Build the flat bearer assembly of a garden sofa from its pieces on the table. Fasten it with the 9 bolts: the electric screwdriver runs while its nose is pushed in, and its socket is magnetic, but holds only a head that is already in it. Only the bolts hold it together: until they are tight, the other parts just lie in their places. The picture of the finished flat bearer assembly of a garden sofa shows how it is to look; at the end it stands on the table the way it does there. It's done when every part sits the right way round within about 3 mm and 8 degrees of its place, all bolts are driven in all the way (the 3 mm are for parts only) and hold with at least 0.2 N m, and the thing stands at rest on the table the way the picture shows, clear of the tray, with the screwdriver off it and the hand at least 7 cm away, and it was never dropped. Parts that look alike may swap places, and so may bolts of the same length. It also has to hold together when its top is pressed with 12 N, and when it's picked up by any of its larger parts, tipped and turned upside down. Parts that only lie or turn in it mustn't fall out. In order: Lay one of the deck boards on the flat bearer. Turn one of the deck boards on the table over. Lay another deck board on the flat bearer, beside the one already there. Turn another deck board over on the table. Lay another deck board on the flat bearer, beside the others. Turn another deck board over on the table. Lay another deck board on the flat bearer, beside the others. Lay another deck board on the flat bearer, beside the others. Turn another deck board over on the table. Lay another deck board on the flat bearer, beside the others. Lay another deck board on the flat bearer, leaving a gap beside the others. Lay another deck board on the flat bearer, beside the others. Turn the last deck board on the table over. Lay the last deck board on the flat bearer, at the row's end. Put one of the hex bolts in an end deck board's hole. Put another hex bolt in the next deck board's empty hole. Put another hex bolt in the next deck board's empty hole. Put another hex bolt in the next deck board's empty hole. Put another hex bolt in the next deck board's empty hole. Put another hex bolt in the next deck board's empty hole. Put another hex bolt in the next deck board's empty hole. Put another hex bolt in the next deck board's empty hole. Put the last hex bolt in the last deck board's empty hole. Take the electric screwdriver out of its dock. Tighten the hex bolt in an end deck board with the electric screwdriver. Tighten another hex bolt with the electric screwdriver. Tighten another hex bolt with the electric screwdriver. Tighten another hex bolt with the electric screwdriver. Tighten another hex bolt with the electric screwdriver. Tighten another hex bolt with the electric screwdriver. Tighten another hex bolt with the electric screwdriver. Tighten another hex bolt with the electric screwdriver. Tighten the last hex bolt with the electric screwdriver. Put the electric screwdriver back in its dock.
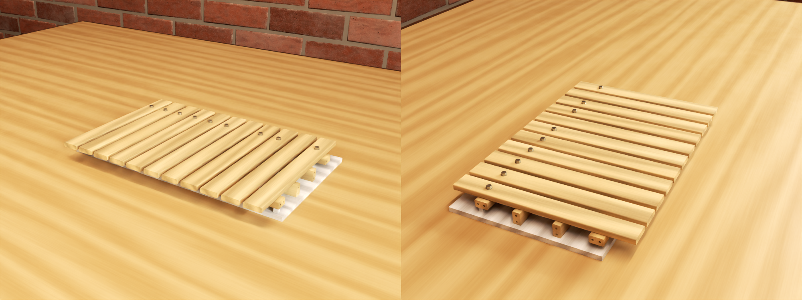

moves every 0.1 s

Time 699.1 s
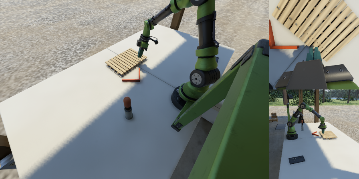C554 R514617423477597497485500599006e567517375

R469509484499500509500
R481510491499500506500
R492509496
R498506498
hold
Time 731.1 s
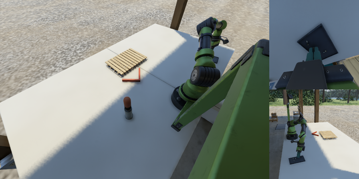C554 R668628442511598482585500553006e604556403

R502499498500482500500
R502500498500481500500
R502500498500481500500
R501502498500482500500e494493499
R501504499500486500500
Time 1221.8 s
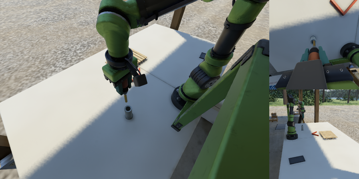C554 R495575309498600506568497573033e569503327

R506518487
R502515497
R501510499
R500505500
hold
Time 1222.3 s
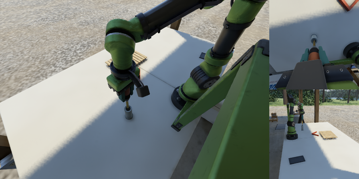C554 R496582306497600503568499573033e569504328

hold
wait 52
R500502500
R501506499
R502516498
R502526497
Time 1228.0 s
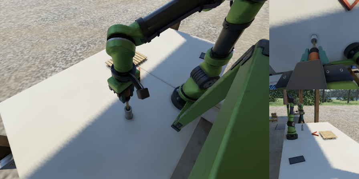C554 R496585306497600504568499573033e568504328

R502534498
R501537500
R501532501500500501500
R501524500
R501516499
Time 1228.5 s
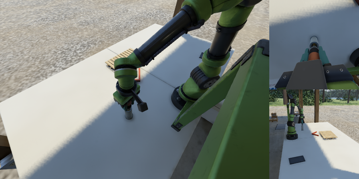C554 R497602305496600504568500574033e562505326

R501511499
R500507500
R500506500
R500507500
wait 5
R500508500500500500523
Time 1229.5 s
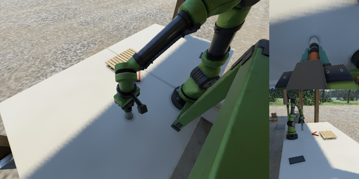C554 R497605305497600503568500573033e561506326

hold
hold
hold
R501508501
hold
R501507501
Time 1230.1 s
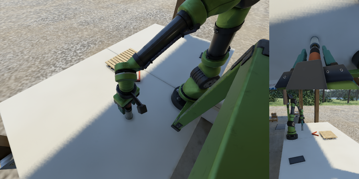C554 R497605305496600503568501574056e561506326

R502504501
R502498501
R501488500
R500476499
R500468499
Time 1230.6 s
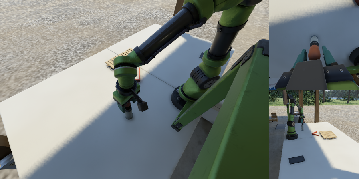C554 R497598304497600503568500573056e563505327

R500464499
R500463499
R501467500
R500476501
R500485501
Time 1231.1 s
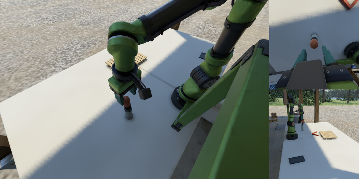C554 R497582304497600503568500573056e570503328

R500493500
hold
hold
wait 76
R500499502
R501496504
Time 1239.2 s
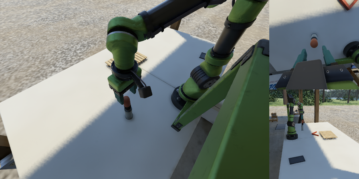C554 R497580305497600504568500573056e570503328

R503494511500500500503
R506493522
R509494534500500500507
R511495544
R512496550500499499503
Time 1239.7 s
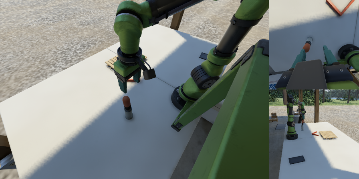C554 R501577319497600503568500573063e577502331

R514496550
R514498550500500499504
R513500550
R512500550500500500503
R512500549
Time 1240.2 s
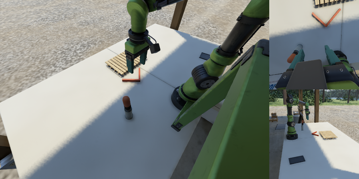C554 R508576346498600503567500574073e584502332

R511500549500500499504
R511499549
R512498549500500499503
R513499549
R513501549500499500503
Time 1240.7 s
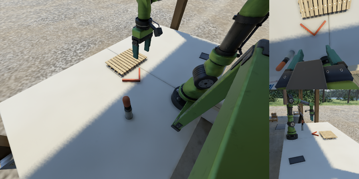C554 R514576370499600502567499574080e581502334

R512502548
R512503548500500500504
R513504549
R513506549500500499503
R512506549
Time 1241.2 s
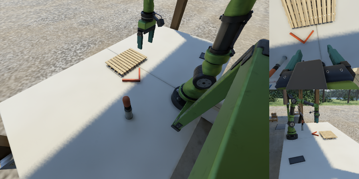C554 R521578398500600501567500575090e571504341

R511507547501500500503
R512507543501500500500
R511507536
R507505526500500500500
R503503516
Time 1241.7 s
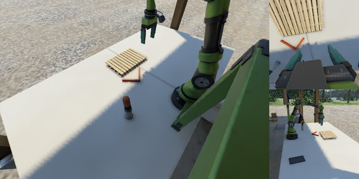C554 R527581418501600500567499575093e562508352

R501501507
hold
hold
hold
hold
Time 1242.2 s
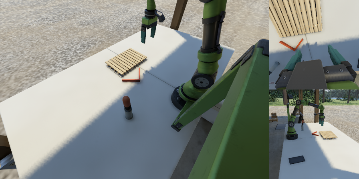C554 R527582421500600500566499575093e561508353

hold
hold
hold
hold
hold
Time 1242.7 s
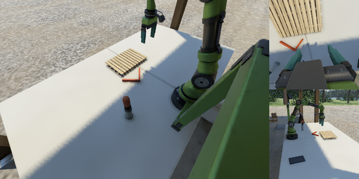C554 R527582421500600500566499575093e561508353

done
